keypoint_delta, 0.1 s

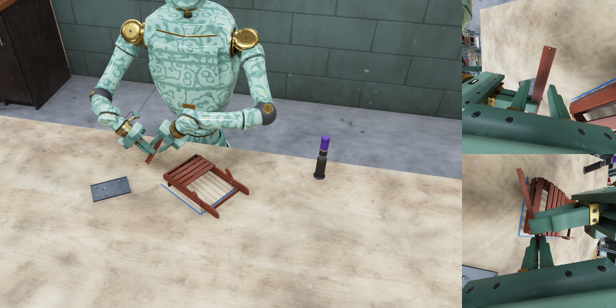R -317 1070 1279, 69 71 -16, 69 -71 -16, 5. L -298 1069 1313, -69 71 15, 69 70 -16, 34. Base. Camera 1214, 0 65 76, 100 0 0

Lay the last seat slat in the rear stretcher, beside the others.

R500500500503497499497503501 L499500500497498502504504500
